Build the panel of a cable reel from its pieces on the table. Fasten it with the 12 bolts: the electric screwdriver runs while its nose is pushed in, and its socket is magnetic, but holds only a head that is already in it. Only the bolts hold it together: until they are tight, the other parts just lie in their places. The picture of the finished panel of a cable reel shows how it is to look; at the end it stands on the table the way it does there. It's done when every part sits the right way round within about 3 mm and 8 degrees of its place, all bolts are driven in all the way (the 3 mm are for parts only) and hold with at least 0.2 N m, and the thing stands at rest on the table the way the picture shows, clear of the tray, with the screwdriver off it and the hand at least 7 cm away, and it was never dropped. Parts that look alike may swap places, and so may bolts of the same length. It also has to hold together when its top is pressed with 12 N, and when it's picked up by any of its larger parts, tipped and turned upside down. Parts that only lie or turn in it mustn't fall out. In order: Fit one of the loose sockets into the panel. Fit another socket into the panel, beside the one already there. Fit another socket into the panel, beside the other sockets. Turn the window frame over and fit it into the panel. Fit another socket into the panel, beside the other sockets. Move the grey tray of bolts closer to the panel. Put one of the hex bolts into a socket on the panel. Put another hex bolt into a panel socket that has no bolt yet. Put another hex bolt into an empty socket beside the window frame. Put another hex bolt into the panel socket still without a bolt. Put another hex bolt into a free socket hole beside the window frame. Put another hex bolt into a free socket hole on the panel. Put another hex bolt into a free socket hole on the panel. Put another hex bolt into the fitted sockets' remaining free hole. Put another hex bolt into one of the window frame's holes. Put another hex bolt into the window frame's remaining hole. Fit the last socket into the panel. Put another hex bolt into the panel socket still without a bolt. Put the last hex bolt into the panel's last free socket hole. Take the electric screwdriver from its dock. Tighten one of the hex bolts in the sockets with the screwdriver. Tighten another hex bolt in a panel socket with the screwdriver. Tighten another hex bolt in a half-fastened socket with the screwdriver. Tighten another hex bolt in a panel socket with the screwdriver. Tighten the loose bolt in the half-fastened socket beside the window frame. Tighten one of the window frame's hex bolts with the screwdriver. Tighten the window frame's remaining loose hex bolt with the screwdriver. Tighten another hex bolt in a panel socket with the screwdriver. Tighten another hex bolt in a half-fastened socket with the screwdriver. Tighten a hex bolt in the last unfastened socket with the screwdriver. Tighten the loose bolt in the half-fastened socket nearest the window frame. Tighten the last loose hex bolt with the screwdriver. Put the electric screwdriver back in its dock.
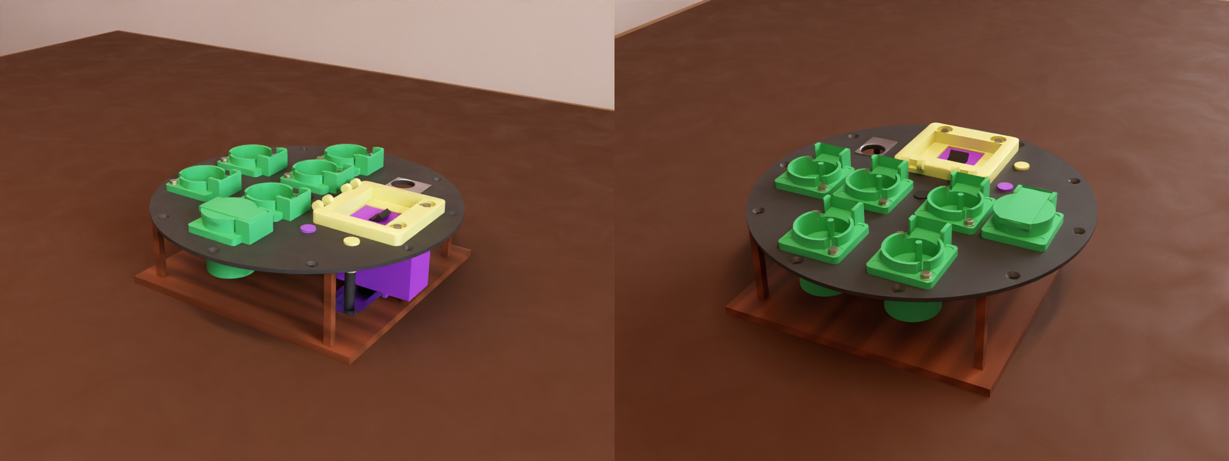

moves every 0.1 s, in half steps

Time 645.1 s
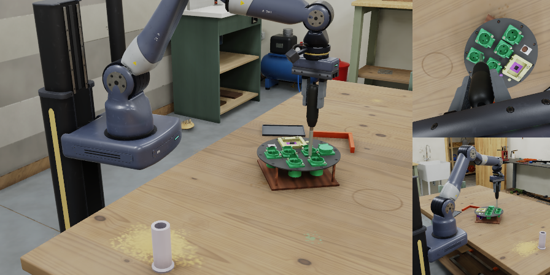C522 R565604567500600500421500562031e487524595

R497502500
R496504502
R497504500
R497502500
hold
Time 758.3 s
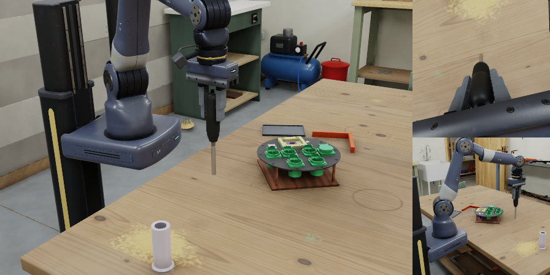C522 R496594516501600501420500560031e453511584

R444492411
R444492411497502500500
R444490414
R444492414
R444494414500502500500
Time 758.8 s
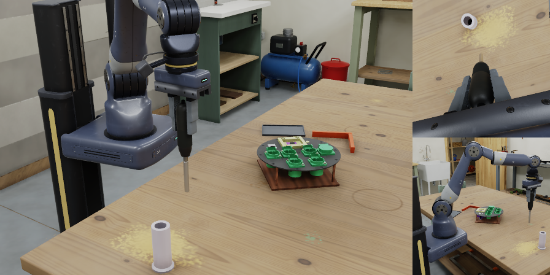C522 R481592491501600500421500561031e451518569

R444504414
R446516415
R459542437
R479570466
R493578489
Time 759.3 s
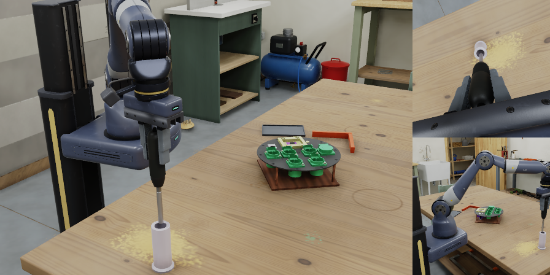C522 R470601473501600501421500561031e449529553

R500570500
R503554503
R503536503
R500520503
hold
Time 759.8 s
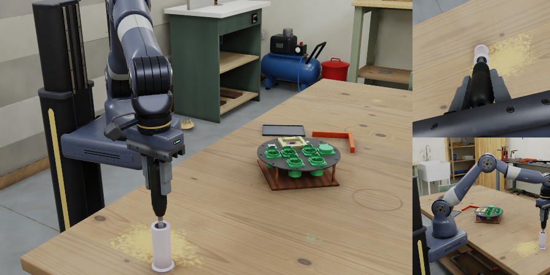C522 R470615472501600501421500561031e450532551

hold
hold
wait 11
R497504503
R497516503
R499526504
